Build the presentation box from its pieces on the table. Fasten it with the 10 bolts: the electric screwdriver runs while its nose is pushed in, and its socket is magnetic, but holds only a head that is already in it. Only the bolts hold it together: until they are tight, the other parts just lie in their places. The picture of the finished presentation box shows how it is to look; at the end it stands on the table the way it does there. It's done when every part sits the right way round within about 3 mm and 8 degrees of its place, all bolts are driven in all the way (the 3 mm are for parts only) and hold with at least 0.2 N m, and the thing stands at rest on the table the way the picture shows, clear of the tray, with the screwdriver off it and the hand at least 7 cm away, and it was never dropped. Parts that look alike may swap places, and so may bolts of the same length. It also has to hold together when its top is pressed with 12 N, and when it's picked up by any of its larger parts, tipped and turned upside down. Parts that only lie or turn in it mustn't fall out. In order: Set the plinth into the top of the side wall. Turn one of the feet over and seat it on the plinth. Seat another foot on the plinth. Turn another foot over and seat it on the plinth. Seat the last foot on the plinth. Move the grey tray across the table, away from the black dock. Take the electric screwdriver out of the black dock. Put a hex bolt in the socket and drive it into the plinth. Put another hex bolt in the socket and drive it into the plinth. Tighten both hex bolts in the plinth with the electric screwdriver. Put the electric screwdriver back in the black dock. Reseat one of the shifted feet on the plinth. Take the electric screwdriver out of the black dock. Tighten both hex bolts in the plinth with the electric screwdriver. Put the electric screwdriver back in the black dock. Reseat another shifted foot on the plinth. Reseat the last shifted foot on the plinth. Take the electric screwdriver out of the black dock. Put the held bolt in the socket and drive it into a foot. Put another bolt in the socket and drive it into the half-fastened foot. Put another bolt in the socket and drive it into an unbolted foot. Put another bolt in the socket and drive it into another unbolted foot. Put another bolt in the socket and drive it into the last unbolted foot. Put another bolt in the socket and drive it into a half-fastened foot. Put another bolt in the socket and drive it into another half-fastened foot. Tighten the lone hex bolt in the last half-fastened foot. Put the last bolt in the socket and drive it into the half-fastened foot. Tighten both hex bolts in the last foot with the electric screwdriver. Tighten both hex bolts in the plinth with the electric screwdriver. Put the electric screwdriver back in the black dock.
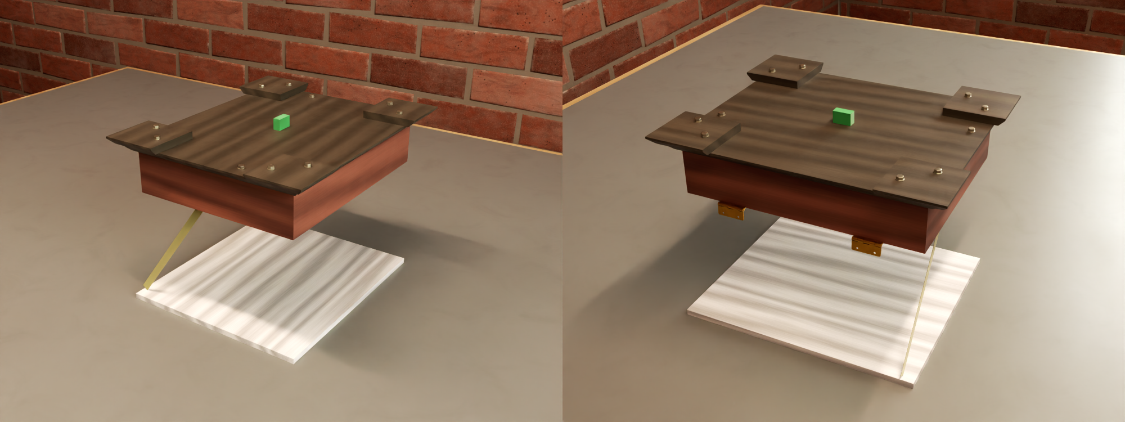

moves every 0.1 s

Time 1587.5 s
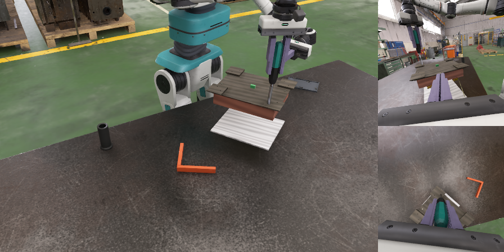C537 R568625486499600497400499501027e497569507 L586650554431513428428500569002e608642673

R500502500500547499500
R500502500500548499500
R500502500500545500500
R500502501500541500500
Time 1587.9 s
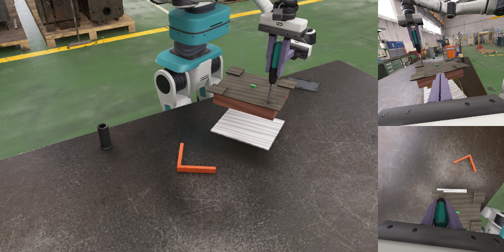C537 R568625487498600498424500565027e498569507 L586650554431513428428500569002e608642673

R500502501500534500500
R500501500500528500500
R500502500501520500500
R500502500500513500500
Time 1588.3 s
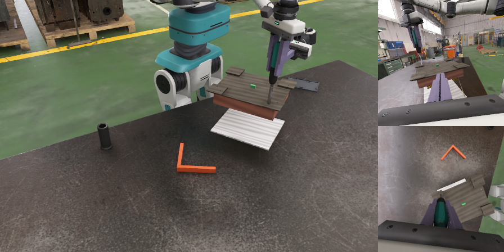C537 R568625487497600499453500588027e498569507 L586650554431513428428500569002e608642673

R500500500500507500500
R500498500
R500497500
hold
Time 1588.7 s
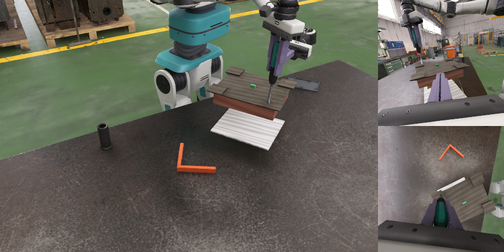C537 R568625487497600499456500590027e498569507 L586650554431513428428500569002e608642673

hold
hold
R500499500
R500500500
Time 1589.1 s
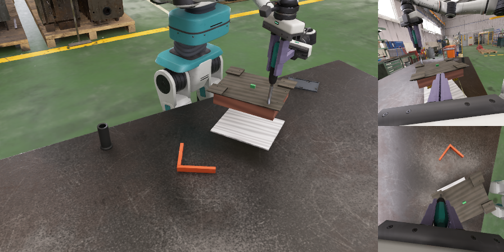C537 R568625487497600499456500590027e498569507 L586650554431513428428500569002e608642673

R500501500
R500502500500501500500
R500502500500511500500
R500503500500525500500 L500500500
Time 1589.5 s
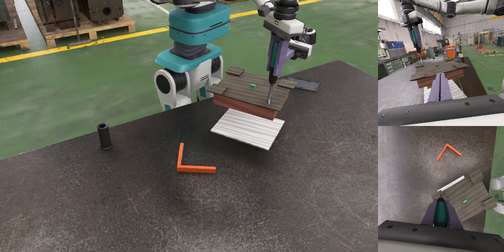C537 R568625487497600499468500595027e498569507 L586650554431513428428500569002e608642673

R500503500500527500500
R500502500500521500500
R500501501500512500500
R500499500
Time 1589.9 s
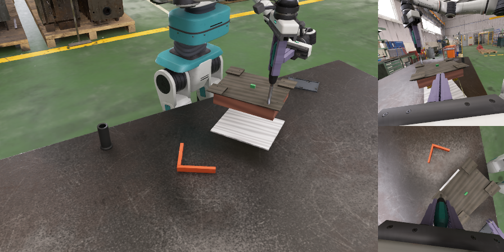C537 R568625487497600500493500600027e498569507 L586650554431513428428500569002e608642673

R500499500
hold
hold
hold
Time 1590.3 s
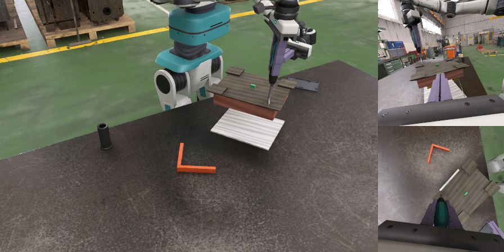C537 R568625487497600500493500600027e498569507 L586650554431513428428500569002e608642673

hold
hold
hold
hold
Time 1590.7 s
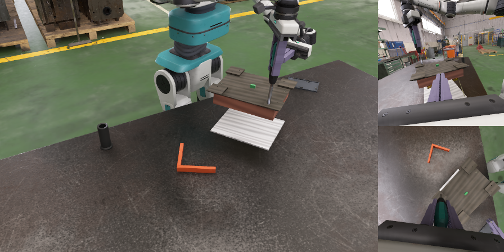C537 R568625487497600500493500600027e498569507 L586650554431513428428500569002e608642673

hold
hold
hold
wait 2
R500500501
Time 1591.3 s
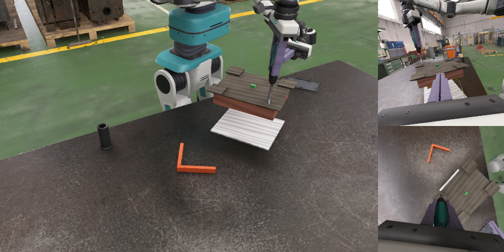C537 R568625487497600500493500600027e498569507 L586650554431513428428500569002e608642673

R500501501
hold
hold
hold
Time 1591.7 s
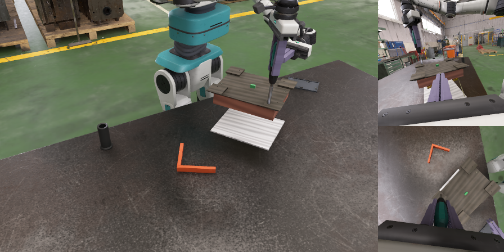C537 R568625487497600499493500600027e498568507 L586650554431513428428500569002e608642673

hold
hold
hold
hold
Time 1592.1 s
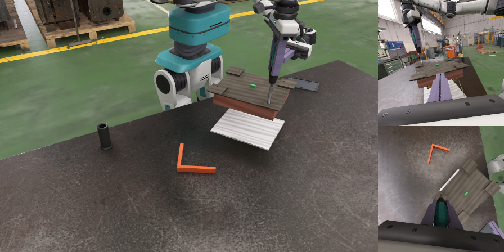C537 R568625487497600499493500600027e498568507 L586650554431513428428500569002e608642673

hold
R500502500
hold
hold
R500502500
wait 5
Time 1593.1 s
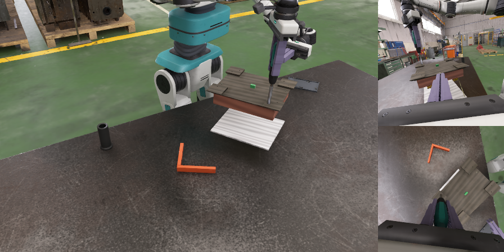C537 R568625487497600500493500600027e498569507 L586650554431513428428500569002e608642673

R500503500501498500500
R500503500501481500500
R500503500500461500500
R500502500500451500500
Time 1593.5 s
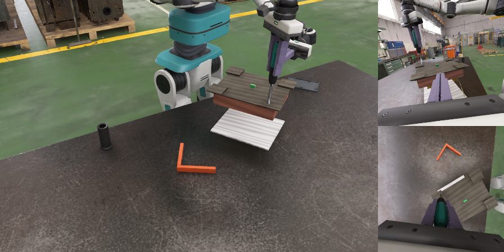C537 R568625487497600498456500590027e498569507 L586650554431513428428500569002e608642673

R501502500501449500500
R501503499501449500500
R501503500500449500500e497500499
R501502500500449500500
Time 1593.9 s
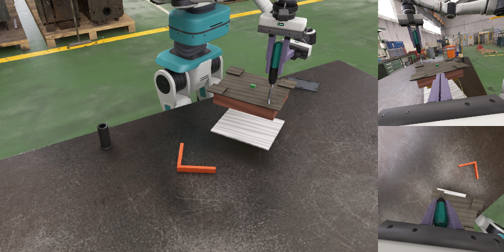C537 R568625487499600497406500533027e497569507 L586650554431513428428500569002e608642673

R501502500500449500500
R501503500501449500500
R501503500501448500500
R501503500501448500500
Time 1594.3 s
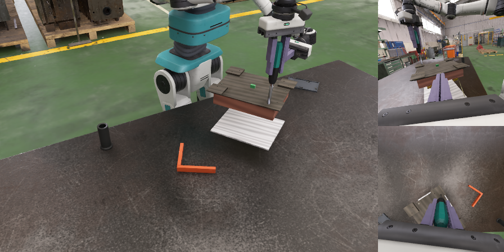C537 R568625486500600497410499457027e496570506 L586650554431513428428500569002e608642673

R501503500500449499500
R501502500501449499500
R501502500501449500500
R501503501500449500500
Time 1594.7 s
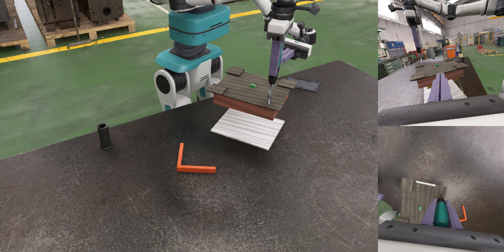C537 R568625486502600499465500406027e496571506 L586650554431513428428500569002e608642673

R500502501500449499500
R500502500500449499500
R501502500500451500500
R501502500500468500500
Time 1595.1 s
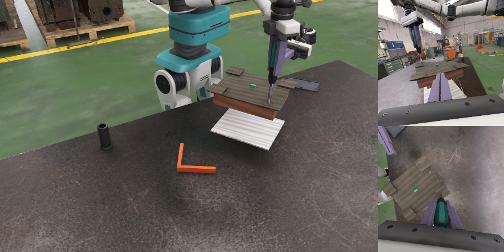C537 R568625486502600501536500407027e495572506 L586650554431513428428500569002e608642673

R501502500500488500500
hold
hold
hold
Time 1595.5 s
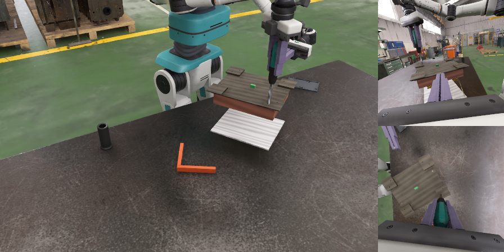C537 R568625487502600501540500408027e496572506 L586650554431513428428500569002e608642673

hold
R500500499
R500498499
R500498499
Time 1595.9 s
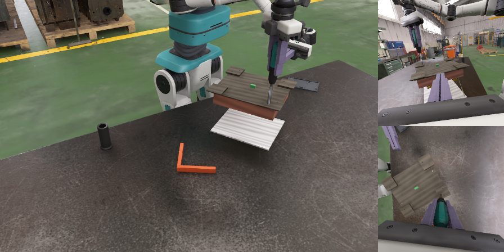C537 R568625486502600501540500408027e496572506 L586650554431513428428500569002e608642673

hold
hold
hold
hold
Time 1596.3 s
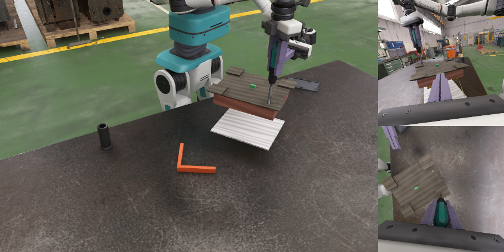C537 R568625486502600501540500408027e496572506 L586650554431513428428500569002e608642673

hold
hold
hold
hold
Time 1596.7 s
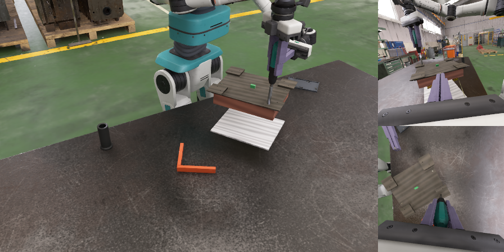C537 R568625486502600501540500408027e496572506 L586650554431513428428500569002e608642673

hold
hold
hold
hold
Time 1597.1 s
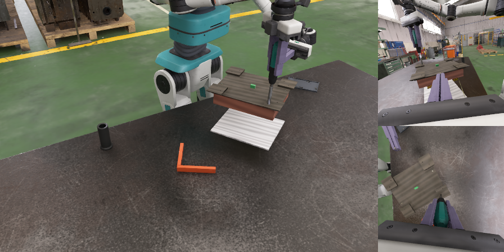C537 R568625486502600501540500408027e496572506 L586650554431513428428500569002e608642673

hold
hold
hold
hold
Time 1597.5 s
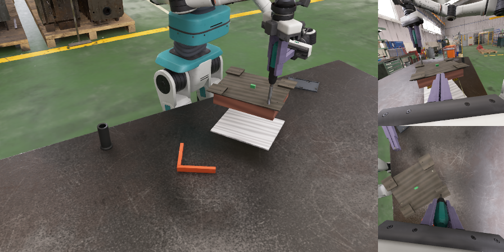C537 R568625486502600501540500408027e496572506 L586650554431513428428500569002e608642673

hold
hold
hold
hold
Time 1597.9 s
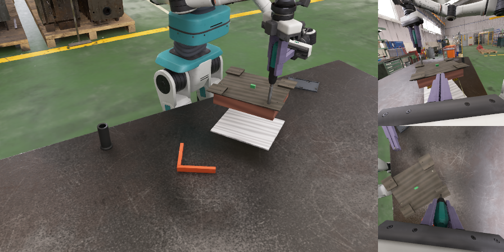C537 R568625486502600501540500408027e496572506 L586650554431513428428500569002e608642673

hold
hold
hold
hold
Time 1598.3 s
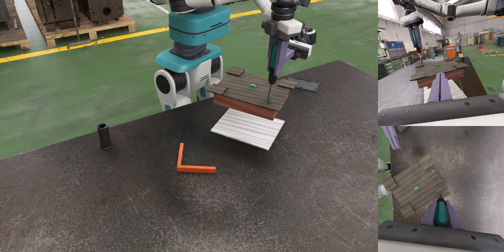C537 R568625486502600501540500408027e496572506 L586650554431513428428500569002e608642673

hold
hold
hold
hold
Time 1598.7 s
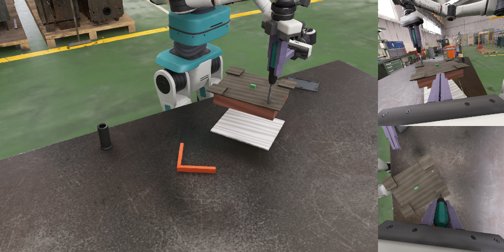C537 R568625486502600501540500408027e496572506 L586650554431513428428500569002e608642673

hold
hold
hold
hold
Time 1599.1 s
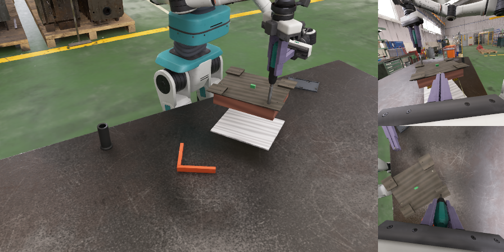C537 R568625486502600501540500408027e496572506 L586650554431513428428500569002e608642673

hold
hold
hold
hold
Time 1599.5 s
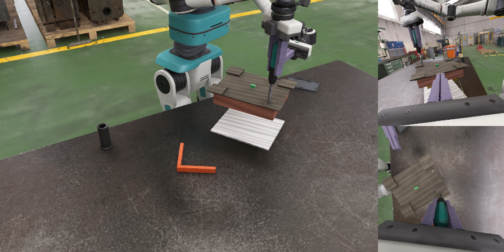C537 R568625486502600501540500408027e496572506 L586650554431513428428500569002e608642673

hold
hold
hold
hold
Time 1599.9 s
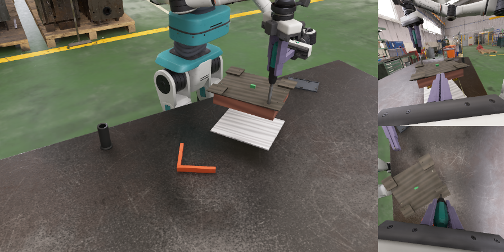C537 R568625486502600501540500408027e496572506 L586650554431513428428500569002e608642673

hold
hold
hold
hold
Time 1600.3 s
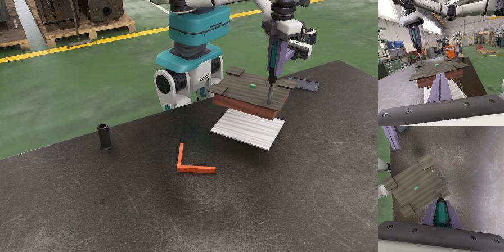C537 R568625486502600501540500408027e496572506 L586650554431513428428500569002e608642673

hold
hold
hold
hold
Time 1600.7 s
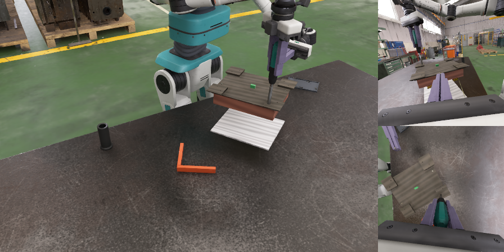C537 R568625486502600501540500408027e496572506 L586650554431513428428500569002e608642673

hold
hold
hold
hold
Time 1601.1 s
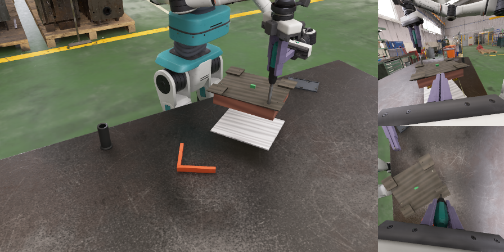C537 R568625486502600501540500408027e496572506 L586650554431513428428500569002e608642673

hold
hold
hold
R500497500
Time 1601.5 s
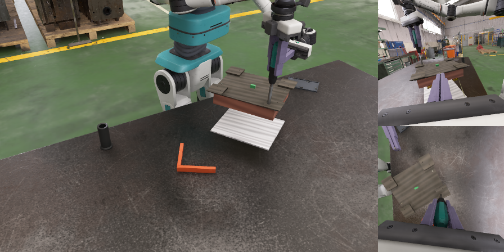C537 R568625486502600501540500408027e496572506 L586650554431513428428500569002e608642673

R500495500
R500493500e500493501
R500491501
R500490501
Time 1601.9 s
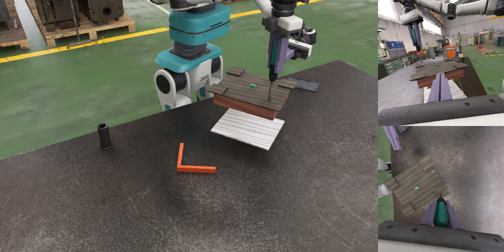C537 R568622486502600501540500408027e496570506 L586650554431513428428500569002e608642673

R501489502500501500500
R502488506500503500500
R504488515500507500500
R505489525500512500500
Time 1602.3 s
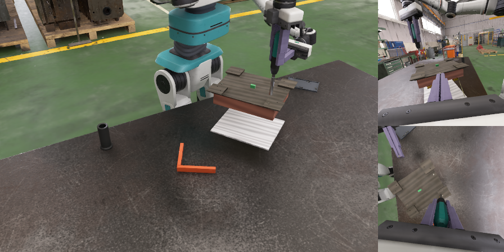C537 R570617491503600500532499405027e497568507 L586650554431513428428500569002e608642673

R507491535500517500500
R509494542501521500500
R511495546501522501500
R511494547500523501500
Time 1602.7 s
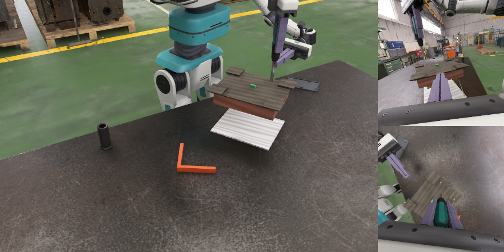C537 R574615510502600500501500400027e499566508 L586650554431513428428500569002e608642673

R511493547500523500500
R511493547501523499500
R512494547501523500500
R513495547500523500500
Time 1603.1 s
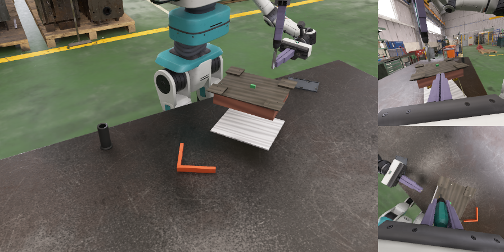C537 R579613531502600499467500406027e506562512 L586650554431513428428500569002e608642673

R514496546500523500500
R513496545500523500500e521488518
R512497540500520500500
R510498535500516499500
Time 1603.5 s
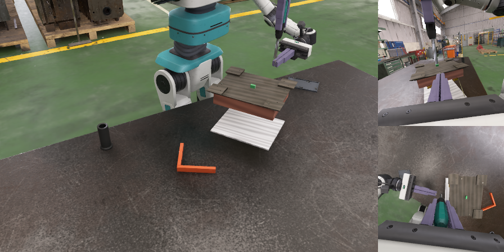C537 R585611550501600498439499421027e515558520 L586650554431513428428500569002e608642673

R507501525501512499500
R504503513501507500500
R502503505
R500501502500501500500
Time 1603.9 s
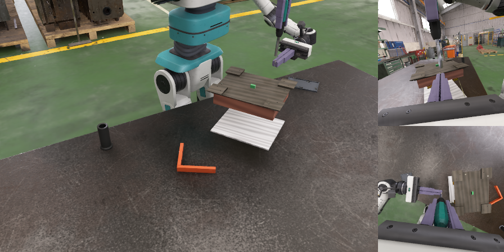C537 R586613555501600498432500427027e519557523 L586650554431513428428500569002e608642673

hold
R500498499
hold
R500499500
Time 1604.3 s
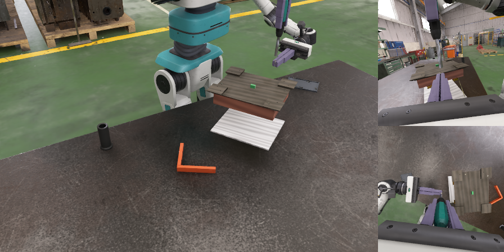C537 R586613555502600498431500427027e519557523 L586650554431513428428500569002e608642673

hold
hold
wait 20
R500500499
R501502499
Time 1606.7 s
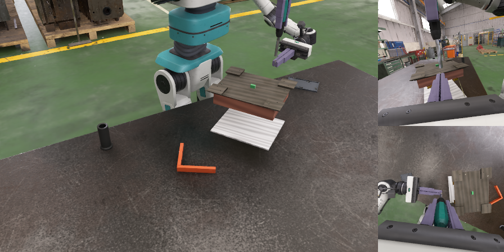C537 R586613555502600498431500427027e519557523 L586650554431513428428500569002e608642673

R501506498
R502509496
R501508496
R500506498
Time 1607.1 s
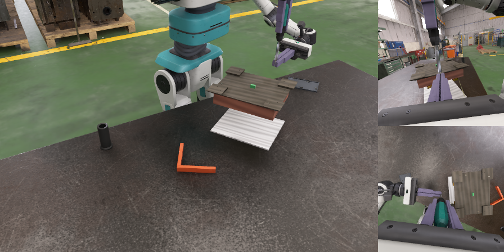C537 R587617553502600498431500427027e519559522 L586650554431513428428500569002e608642673

R500505500
R500505501
R500505500 L500498500
R499504500
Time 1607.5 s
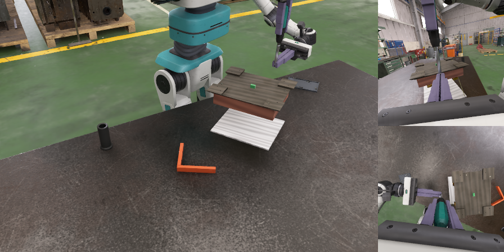C537 R587618553502600498431500427027e519560522 L586651554432514428428500569002e608642673

R499503500
hold
hold
hold
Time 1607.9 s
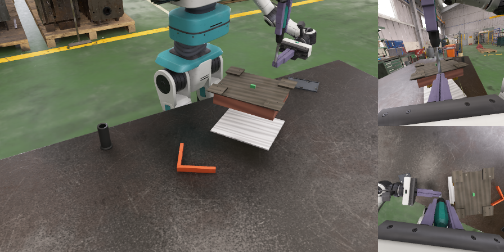C537 R587618553501600498431500427027e519560522 L586651554432514429428500569001e608641673

R500502501
R500500501
R500499501
R500498501
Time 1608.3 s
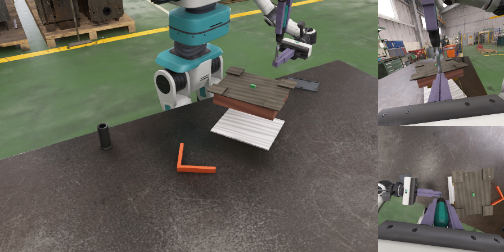C537 R587617553501600498431499427027e519560522 L586650554432514428428500569001e608641673

hold
hold
hold
R500500500
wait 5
